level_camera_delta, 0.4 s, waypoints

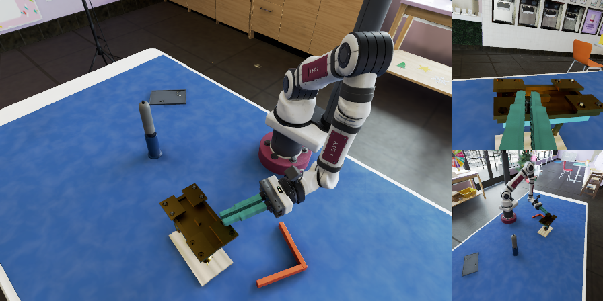R 14 549 320, -91 16 -38, -39 -4 92, 6. Camera 724, 2 73 69, 100 -2 0

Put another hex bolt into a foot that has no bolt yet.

R499503500500500500494
